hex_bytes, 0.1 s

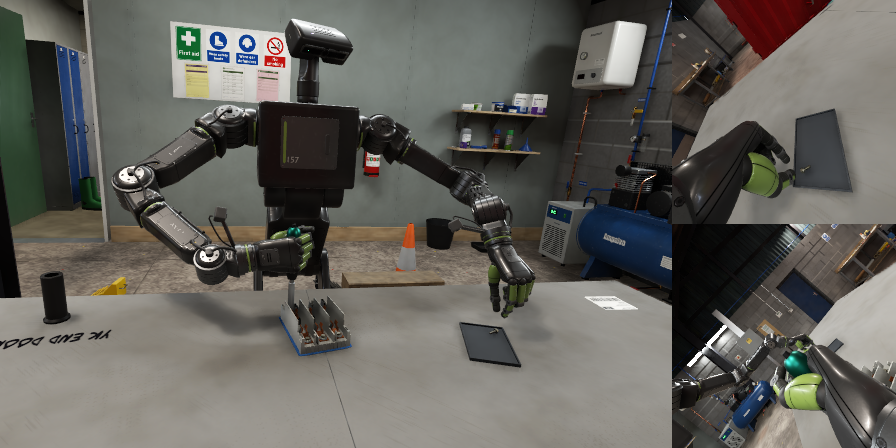R -42 258 869, 57 -7 82, 80 -14 -58, 0, tips 35 64 103, 20 38 67, 5 37 68, -9 33 63, -22 31 60. L 385 380 801, 0 100 -1, -31 1 95, 2, tips 15 -34 124, 16 -60 126, 6 -44 74, -10 -40 66, -21 -39 60. Base. Camera 441, 2 25 97, 100 -6 0

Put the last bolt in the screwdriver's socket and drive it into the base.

82480E807800800800FFF800800800800800800800800800800800800800800800800800800800800800F89800800800800800800800800800800800800800800800800800800
